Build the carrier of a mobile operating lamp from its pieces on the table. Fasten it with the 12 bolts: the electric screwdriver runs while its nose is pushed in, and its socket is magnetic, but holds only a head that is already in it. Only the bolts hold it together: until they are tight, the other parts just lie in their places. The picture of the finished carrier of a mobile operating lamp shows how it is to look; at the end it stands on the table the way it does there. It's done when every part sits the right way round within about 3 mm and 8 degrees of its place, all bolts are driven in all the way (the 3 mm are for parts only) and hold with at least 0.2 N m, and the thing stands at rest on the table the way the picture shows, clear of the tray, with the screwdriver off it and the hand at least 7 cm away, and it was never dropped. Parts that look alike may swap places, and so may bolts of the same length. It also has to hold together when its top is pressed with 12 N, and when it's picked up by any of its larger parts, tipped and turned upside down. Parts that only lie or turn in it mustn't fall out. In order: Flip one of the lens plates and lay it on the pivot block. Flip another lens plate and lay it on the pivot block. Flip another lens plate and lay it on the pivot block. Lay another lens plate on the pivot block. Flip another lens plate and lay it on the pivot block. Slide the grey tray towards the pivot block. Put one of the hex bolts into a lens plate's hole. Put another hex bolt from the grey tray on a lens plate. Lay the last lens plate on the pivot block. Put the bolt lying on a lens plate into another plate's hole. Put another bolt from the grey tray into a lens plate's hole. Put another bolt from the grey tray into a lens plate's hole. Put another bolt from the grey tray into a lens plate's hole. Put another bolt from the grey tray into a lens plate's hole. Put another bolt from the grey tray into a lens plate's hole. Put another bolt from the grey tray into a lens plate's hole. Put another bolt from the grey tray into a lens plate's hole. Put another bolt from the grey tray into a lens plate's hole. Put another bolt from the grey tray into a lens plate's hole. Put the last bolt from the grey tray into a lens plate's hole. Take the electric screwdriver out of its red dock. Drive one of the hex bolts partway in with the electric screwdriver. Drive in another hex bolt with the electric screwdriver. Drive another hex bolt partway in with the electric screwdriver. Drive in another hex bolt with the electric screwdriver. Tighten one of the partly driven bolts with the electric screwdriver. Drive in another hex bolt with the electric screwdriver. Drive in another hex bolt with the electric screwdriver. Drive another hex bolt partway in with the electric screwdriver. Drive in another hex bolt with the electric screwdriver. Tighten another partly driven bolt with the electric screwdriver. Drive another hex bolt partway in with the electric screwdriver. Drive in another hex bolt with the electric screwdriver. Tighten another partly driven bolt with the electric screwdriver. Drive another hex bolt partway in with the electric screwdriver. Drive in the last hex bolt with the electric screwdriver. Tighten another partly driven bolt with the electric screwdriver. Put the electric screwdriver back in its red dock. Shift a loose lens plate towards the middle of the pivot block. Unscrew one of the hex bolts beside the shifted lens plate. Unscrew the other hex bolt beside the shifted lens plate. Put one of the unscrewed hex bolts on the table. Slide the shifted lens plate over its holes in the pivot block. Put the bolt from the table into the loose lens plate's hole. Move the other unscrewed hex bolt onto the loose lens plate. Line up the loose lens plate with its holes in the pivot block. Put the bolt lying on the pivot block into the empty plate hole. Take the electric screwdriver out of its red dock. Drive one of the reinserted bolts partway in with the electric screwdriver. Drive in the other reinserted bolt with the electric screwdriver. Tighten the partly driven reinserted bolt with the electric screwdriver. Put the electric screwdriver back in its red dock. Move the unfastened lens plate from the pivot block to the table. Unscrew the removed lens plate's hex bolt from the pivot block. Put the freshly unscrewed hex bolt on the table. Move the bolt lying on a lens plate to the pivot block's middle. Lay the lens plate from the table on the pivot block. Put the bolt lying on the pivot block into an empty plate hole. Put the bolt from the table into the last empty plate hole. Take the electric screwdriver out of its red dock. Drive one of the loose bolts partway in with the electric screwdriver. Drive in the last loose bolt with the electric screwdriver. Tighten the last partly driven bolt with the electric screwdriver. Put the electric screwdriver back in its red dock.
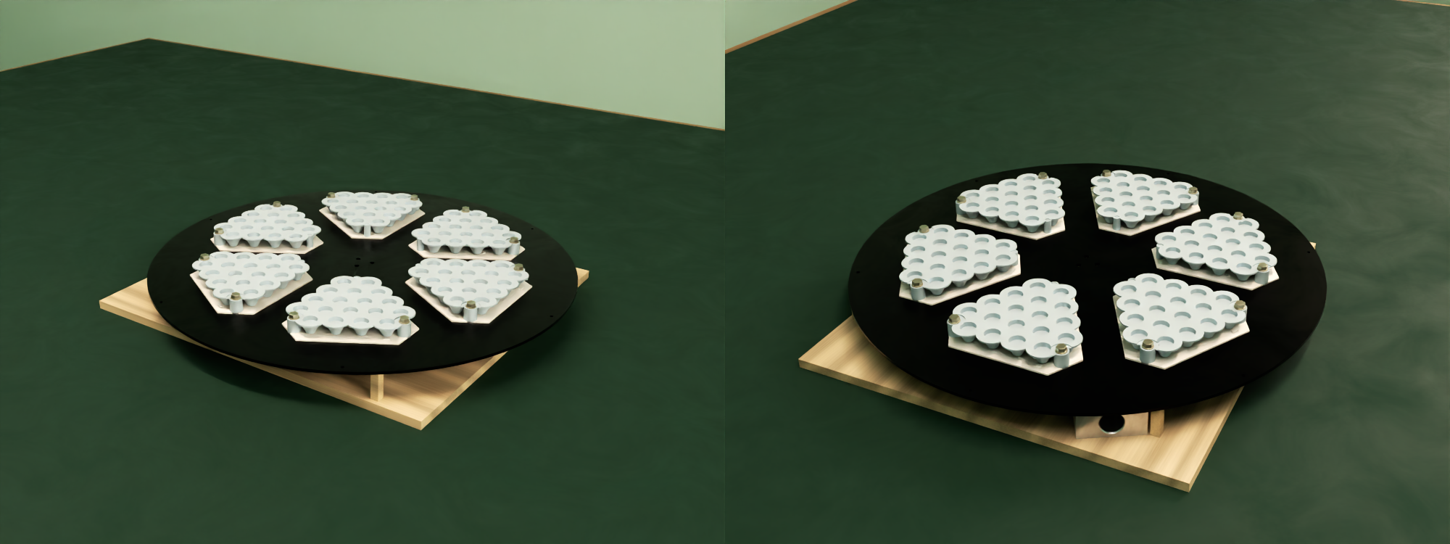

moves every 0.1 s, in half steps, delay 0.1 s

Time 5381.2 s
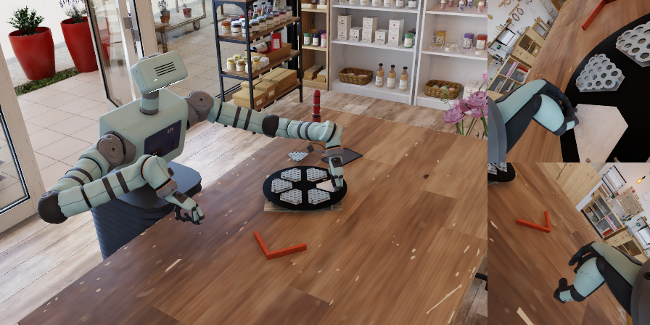C529 R444717553502600500589498454018t514518591i514560592m505536562e353688541 L568744630500600505481495598000t515467591i515452591m505463562e514713704

Lt500500499i500501499
Lt500498498i500504499m500500498
Li501504498m500500497
hold
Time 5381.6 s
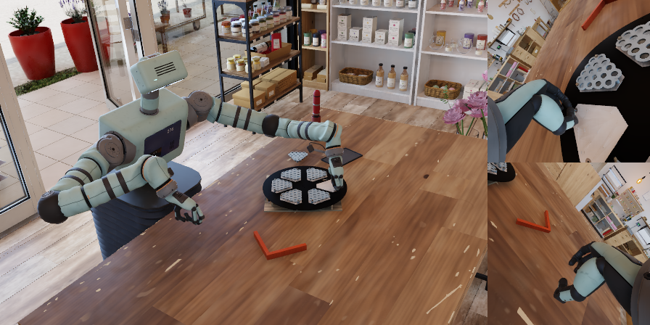C529 R444717553502600500589498454018t514518591i514560592m505536562e353688541 L568744630500600505481495598000t515467590i515453591m505463561e514712704

Lt501496498m500500497
Lm500500497
hold
L499500501m500500497
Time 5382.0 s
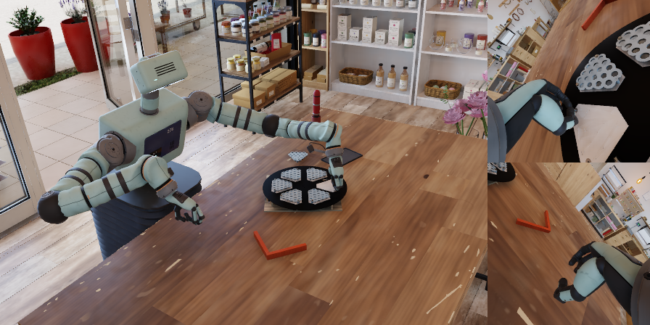C529 R444717553502600500589498454018t514518591i514560592m505536562e353688541 L568744630500600505481495598000t515467590i516453591m505463557e514712704

hold
L499498501500496500500m500500498
L499498501500484500500m500499498
L499498501500472500500
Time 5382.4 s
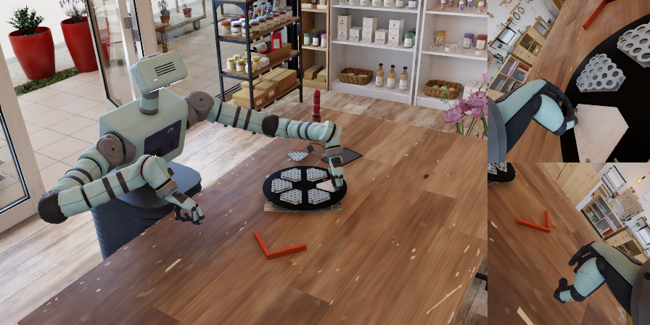C529 R444717553502600500589498454018t514518591i514560592m505536562e353688541 L568744630500600505475495597000t515467590i516453591m506463555e514713705

L496498501500460500500
L496498501500452500500
L499500501500450500500t501497498
L499500501499448499500
